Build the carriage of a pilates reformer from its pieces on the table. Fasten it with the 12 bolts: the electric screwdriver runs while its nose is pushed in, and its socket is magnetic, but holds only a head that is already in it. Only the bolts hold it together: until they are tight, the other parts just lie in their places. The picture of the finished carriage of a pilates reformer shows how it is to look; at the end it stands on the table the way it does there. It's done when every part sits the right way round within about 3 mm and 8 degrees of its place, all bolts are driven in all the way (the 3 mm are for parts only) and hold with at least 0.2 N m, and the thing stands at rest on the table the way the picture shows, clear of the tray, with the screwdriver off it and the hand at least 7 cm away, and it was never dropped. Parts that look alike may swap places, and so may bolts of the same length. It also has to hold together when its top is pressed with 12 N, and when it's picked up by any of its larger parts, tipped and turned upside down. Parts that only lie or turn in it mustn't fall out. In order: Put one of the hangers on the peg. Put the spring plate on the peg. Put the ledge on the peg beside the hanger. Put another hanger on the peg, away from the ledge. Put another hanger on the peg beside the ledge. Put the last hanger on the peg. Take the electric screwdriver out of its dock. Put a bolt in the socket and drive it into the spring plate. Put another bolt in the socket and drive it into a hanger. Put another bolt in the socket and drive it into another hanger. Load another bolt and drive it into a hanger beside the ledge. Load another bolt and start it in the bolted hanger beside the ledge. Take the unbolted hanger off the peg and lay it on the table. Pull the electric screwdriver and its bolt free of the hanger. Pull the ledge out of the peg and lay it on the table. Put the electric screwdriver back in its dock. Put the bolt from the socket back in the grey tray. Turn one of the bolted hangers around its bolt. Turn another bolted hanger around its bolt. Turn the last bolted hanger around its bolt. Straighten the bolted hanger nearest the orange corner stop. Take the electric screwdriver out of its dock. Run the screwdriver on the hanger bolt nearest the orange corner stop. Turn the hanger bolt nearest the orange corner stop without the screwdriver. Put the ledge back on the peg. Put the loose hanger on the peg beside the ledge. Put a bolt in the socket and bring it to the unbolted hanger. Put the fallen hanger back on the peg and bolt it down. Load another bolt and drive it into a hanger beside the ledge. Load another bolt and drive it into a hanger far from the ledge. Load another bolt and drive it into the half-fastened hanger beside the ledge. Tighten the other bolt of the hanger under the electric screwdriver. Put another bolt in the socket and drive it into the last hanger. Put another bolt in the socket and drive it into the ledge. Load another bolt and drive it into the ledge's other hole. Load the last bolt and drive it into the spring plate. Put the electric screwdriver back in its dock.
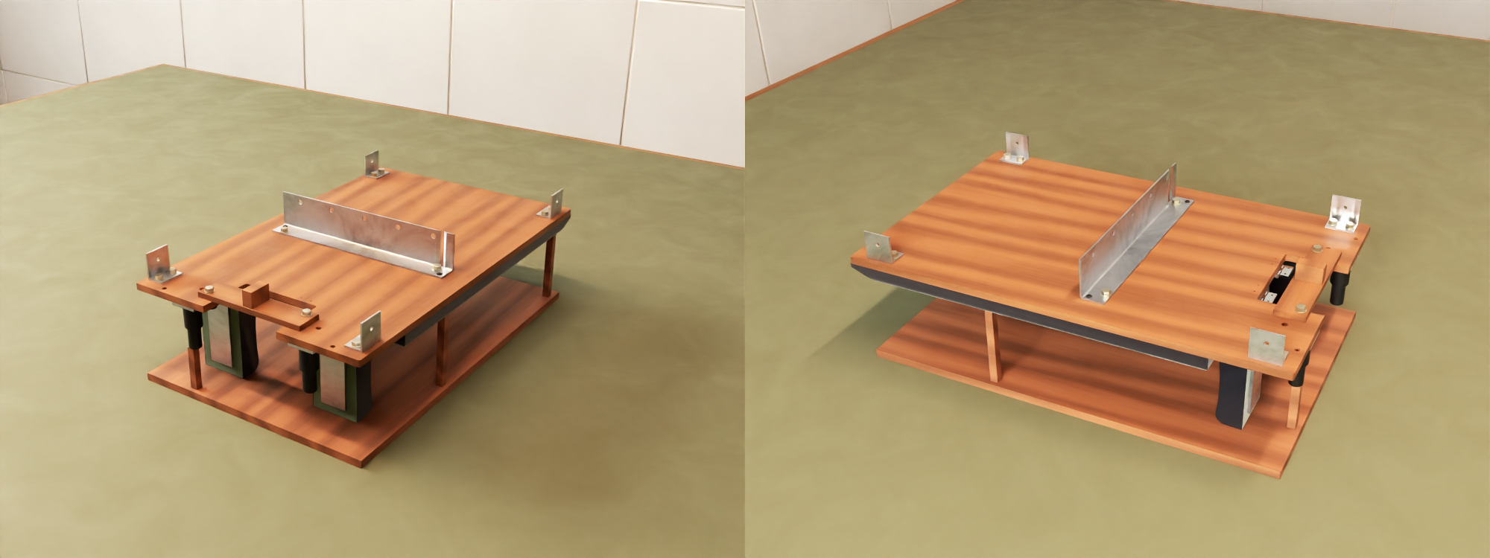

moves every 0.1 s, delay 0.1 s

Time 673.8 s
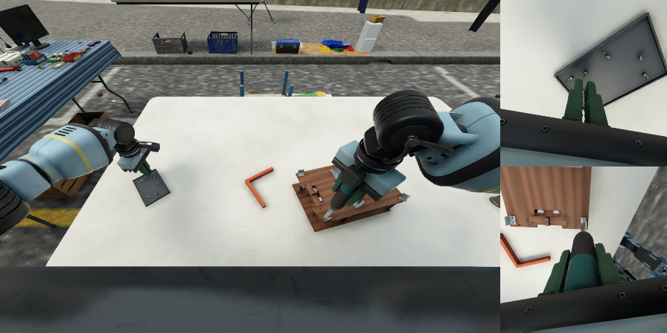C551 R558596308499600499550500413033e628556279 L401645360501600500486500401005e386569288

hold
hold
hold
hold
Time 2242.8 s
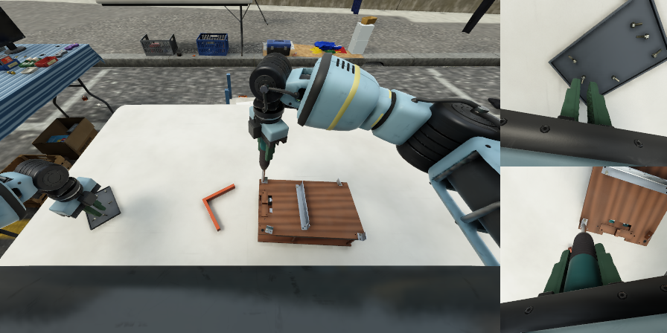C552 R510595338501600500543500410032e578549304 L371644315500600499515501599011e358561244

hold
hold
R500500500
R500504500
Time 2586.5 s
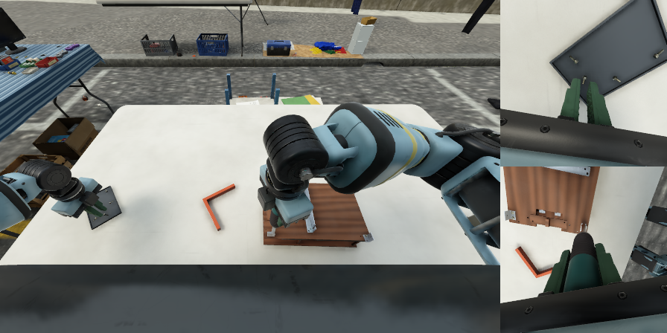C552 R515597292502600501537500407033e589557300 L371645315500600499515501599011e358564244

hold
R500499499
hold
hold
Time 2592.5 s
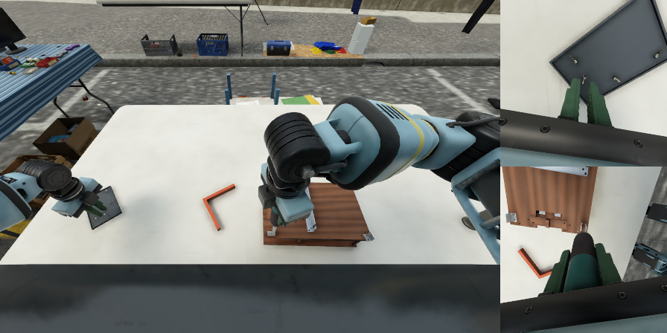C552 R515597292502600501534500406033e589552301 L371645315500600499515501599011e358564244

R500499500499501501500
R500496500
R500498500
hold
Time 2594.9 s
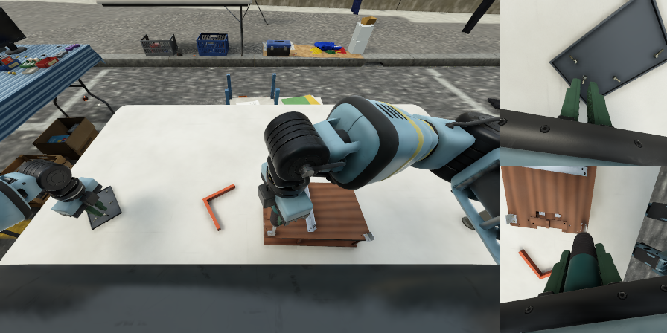C552 R515596293502600501533500405033e590552301 L371645316500600499515501599011e358564244

hold
hold
hold
hold
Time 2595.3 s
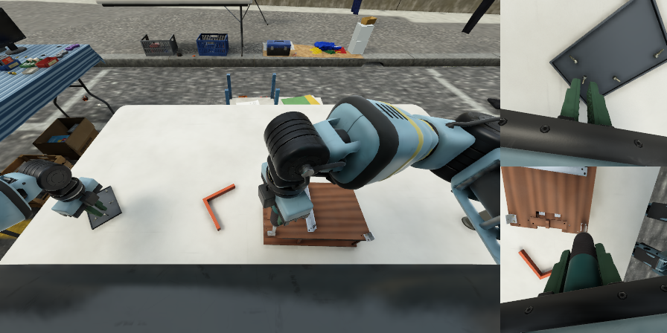C552 R515596293502600501533500405033e590552301 L371645316500600499515501599011e358564244

hold
hold
hold
hold
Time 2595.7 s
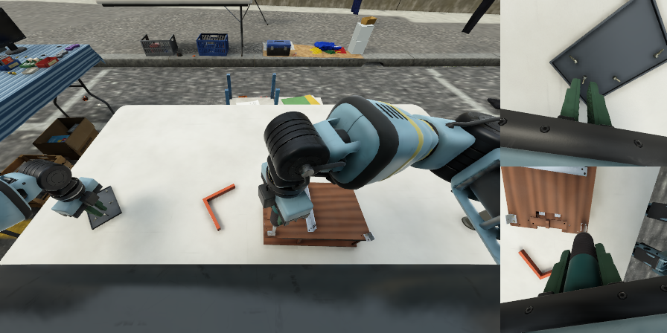C552 R515596293502600501533500405033e590552301 L371645316500600499515501599011e358564244

hold
hold
hold
hold
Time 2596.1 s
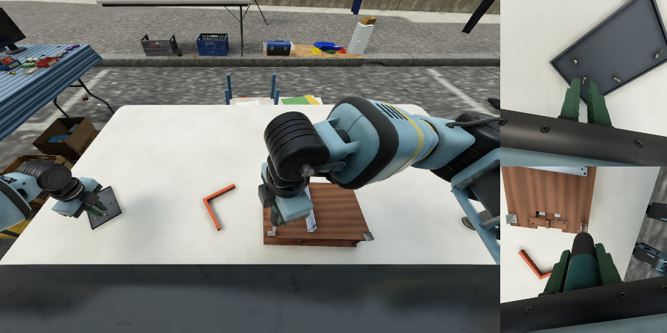C552 R515596293502600501533500405033e590552301 L371645316500600499515501599011e358564244

hold
hold
hold
hold
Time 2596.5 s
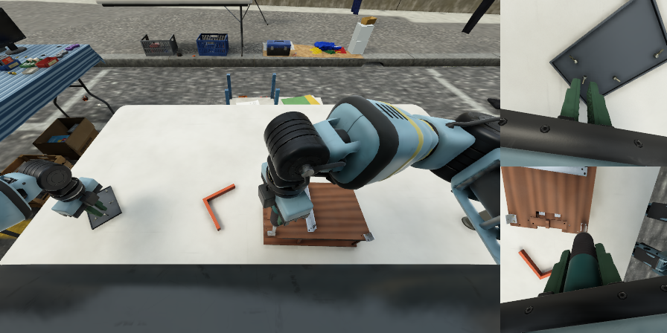C552 R515596293502600501533500405033e590552301 L371645316500600499515501599011e358564244

hold
hold
hold
hold
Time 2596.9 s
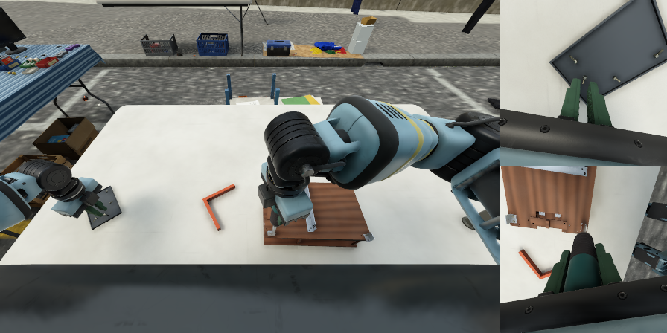C552 R515596293502600501533500405033e590552301 L371645316500600499515501599011e358564244

hold
hold
hold
hold
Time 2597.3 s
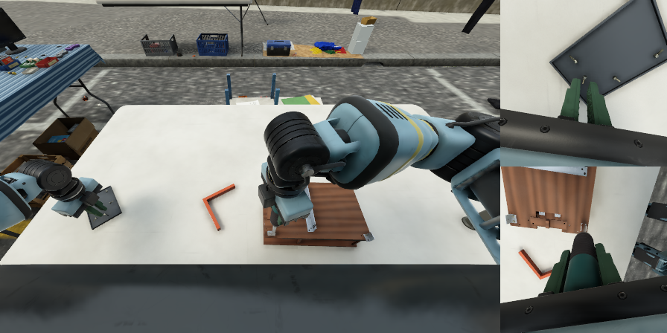C552 R515596293502600501533500405033e590552301 L371645316500600499515501599011e358564244

hold
hold
hold
hold
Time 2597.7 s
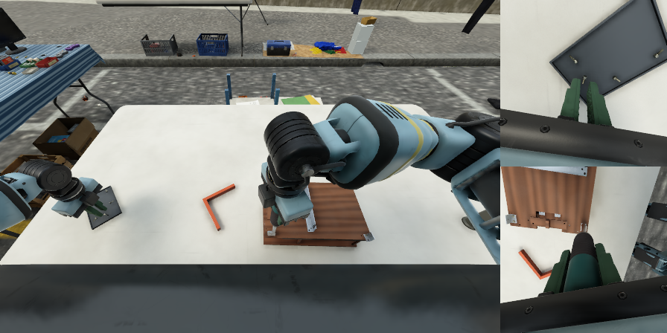C552 R515596293502600501533500405033e590552301 L371645316500600499515501599011e358564244

hold
hold
hold
hold
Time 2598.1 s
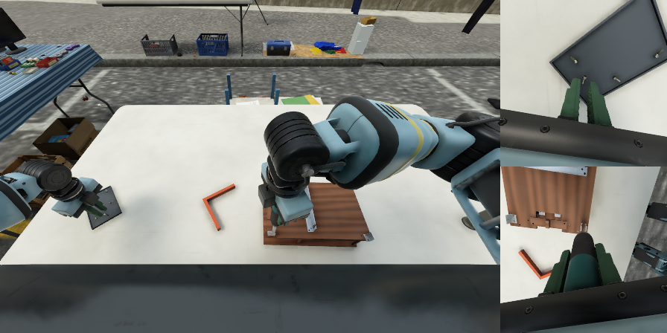C552 R515596293502600501533500405033e590552301 L371645316500600499515501599011e358564244

hold
hold
hold
hold
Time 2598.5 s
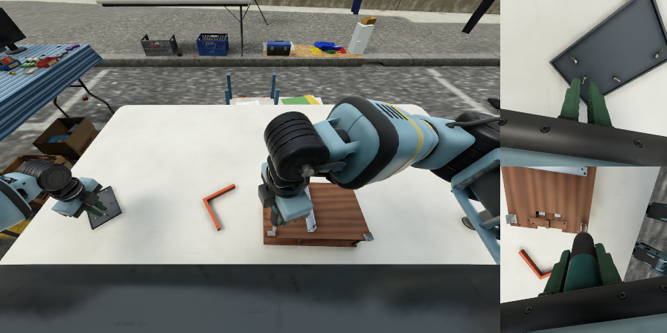C552 R515596293502600501533500405033e590552301 L371645316500600499515501599011e358564244

hold
hold
hold
hold
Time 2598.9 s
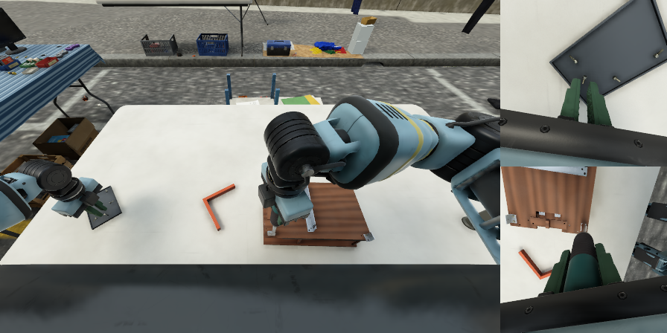C552 R515596293502600501533500405033e590552301 L371645316500600499515501599011e358564244

hold
hold
R500504499500501501500
R500508499
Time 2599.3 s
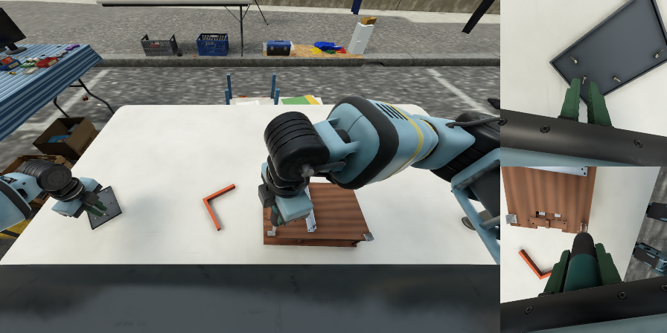C552 R515596293502600501532500405033e590552301 L371645316500600499515501599011e358564244

R500504499
R500496499499500500500
hold
R500497499
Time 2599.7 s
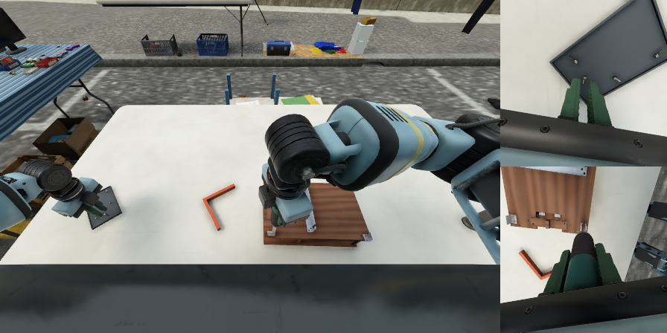C552 R515597293502600501532500405033e590552301 L371646316500600499515502599011e358564244

Re501496500
hold
hold
hold
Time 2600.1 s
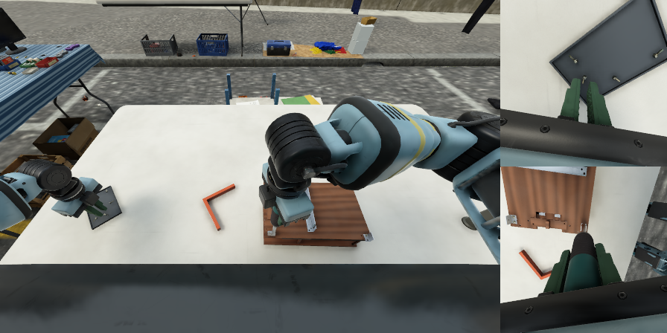C552 R515597293502600501532501405033e590551301 L371645316500600499515501599011e358564244

hold
hold
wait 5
R500499500
R500501501499501500500
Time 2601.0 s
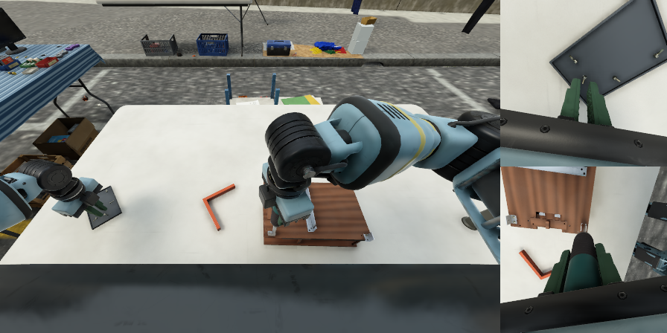C552 R515596293502600501532500405033e590551301 L371645316500600499515501599011e358564244

R500506500
R500507500
R500501500
R500499500
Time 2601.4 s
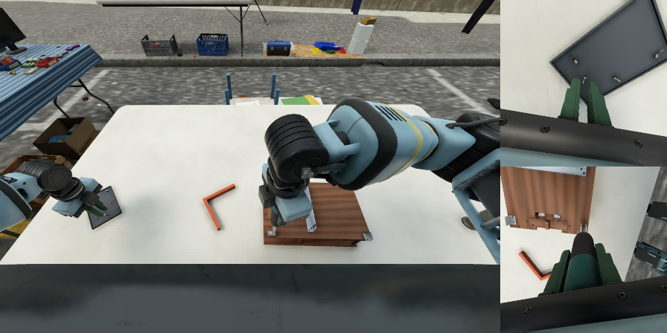C552 R516599293502600501532500405033e591553301 L372647316500600499515501599011e359566244

hold
R500501500500500500500
hold
hold
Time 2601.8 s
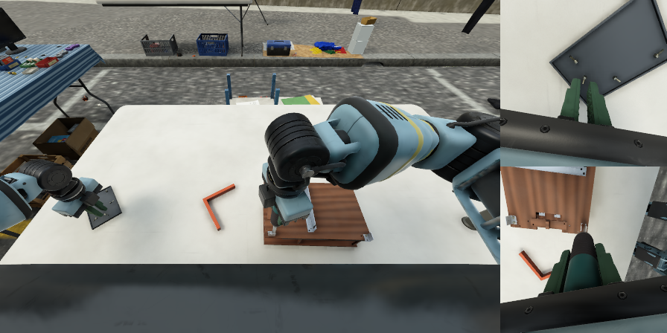C552 R515597293502600500531500405033e590552301 L371645316500600499515501599011e358564244

hold
R500500500
R500497500
R500494499
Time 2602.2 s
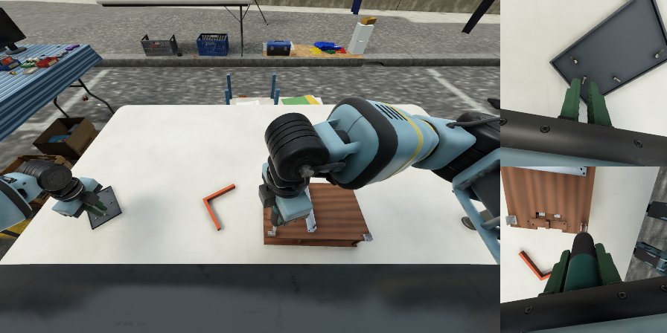C552 R515597293502600500531500405033e590552301 L371645316500600499515501599011e358564244

R500493499
hold
hold
hold
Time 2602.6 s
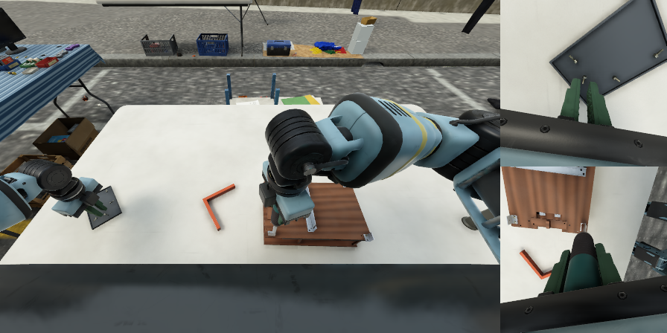C552 R515595293502600500531500405033e590551301 L371645316500600499515501599011e358564244

hold
hold
hold
hold
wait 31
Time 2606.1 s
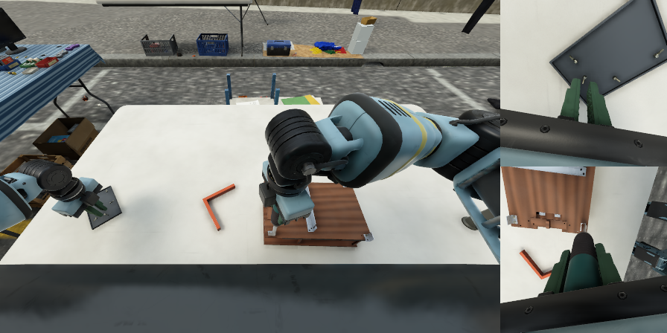C552 R515595293502600500531500405033e590551301 L371645316500600499515501599011e358564244

hold
hold
hold
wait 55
R500497500
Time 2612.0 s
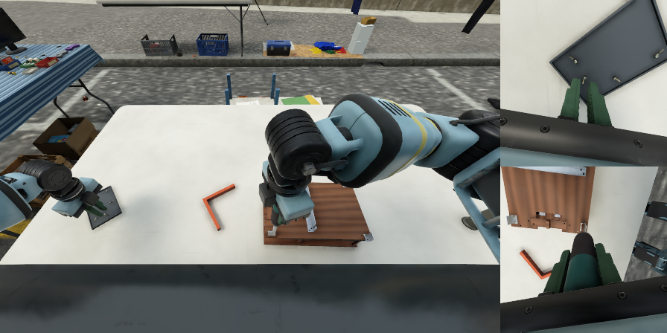C552 R515595293502600500531500405033e590551301 L371645316500600499515501599011e358564244

R500494500
R500491500
R500488500e500487501
R500487500e500482501
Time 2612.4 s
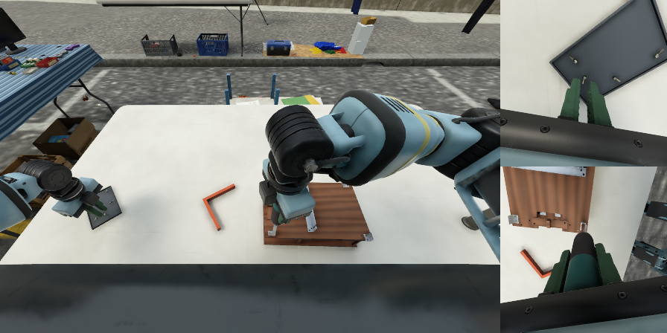C552 R515592293502600500531500405033e590548301 L371645316500600499515501599011e358564244

R500488500e500482501
R500486500
R500479500
R500477500
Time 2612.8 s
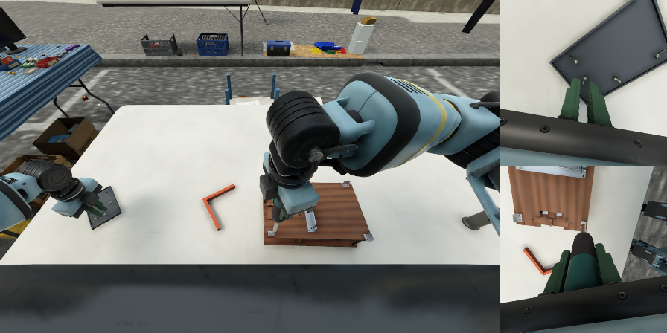C552 R515586293502600500531500405033e590542301 L371645316500600499515501599011e358564244

R500484500
R500491500
R500495500
R500497500
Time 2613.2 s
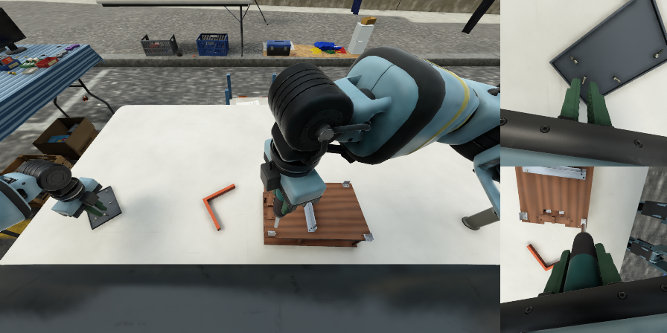C552 R515581293502600500531500405033e590539301 L371645316500600499515501599011e358564244

hold
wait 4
B499501500
B498506500
B495512500
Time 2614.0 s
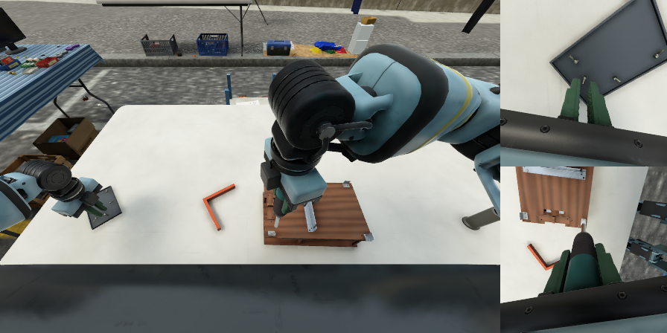C552 R515581292502600500531500405033e589539301 L370645315499600499515502599011e357564244

B492519500
B490525500
B488530500
B486533500
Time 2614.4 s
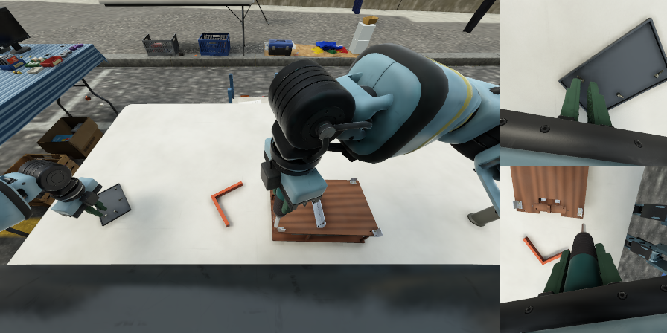C552 R509583289502600500531500405033e585541299 L364647312500600499515501599011e354566241

B486534500
B486534500
B486533500
B487530500
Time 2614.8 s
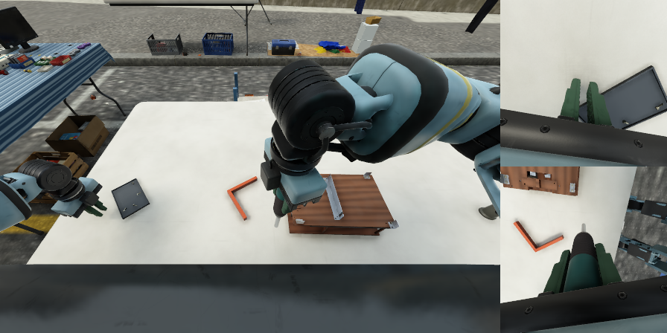C552 R517586289502600500532500405033e591544298 L372651310500600499514501599011e360570238

B489526500
B492521500
B494515500
B497508500
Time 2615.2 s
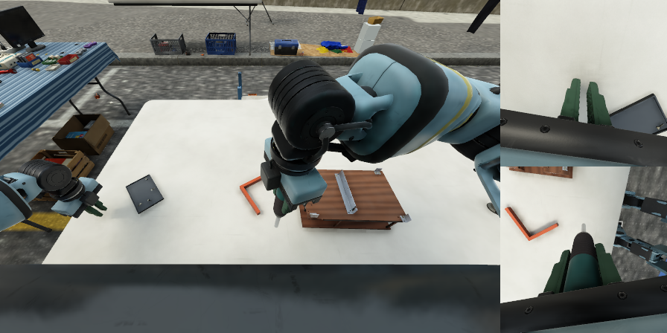C552 R516582292502600500531500405033e591540301 L372646315500600499515501599011e360565244

hold
hold
hold
hold
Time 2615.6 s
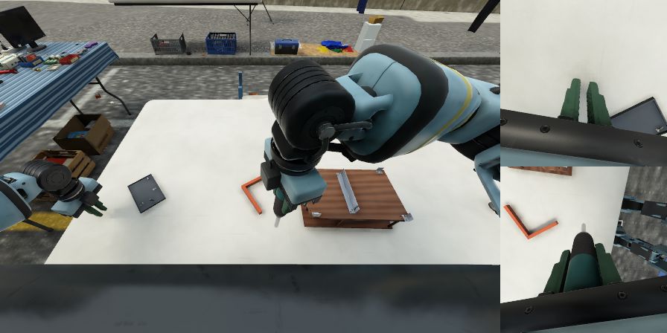C552 R517583293502600500531500405033e591541301 L373647316500600499515501599011e360566244

hold
hold
hold
hold
hold
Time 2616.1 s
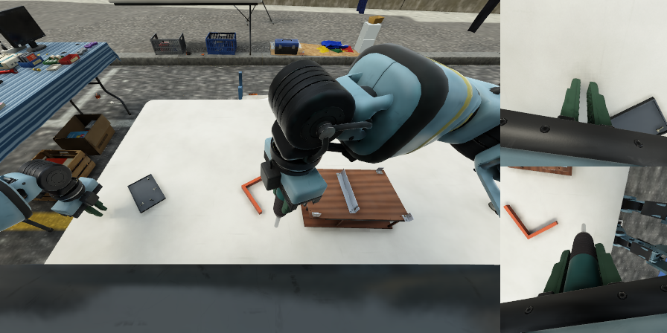C552 R517583293502600500531500405033e591541301 L372647316500600499515501599011e360566244

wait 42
L501500500
L505499502
L511497505
L520495509
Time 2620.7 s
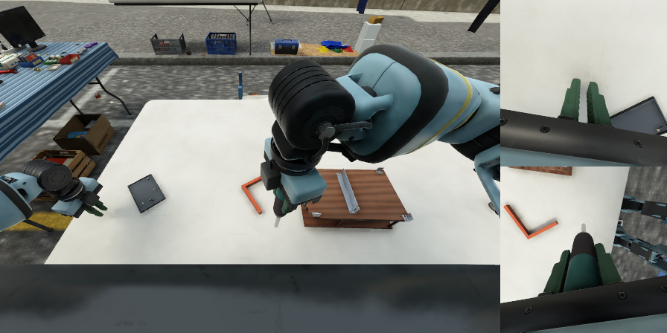C552 R517583293502600500531500405033e591541301 L375647316500600499515501599011e361567245

L530493512
L540491516
L546490519
L549491521501500500500
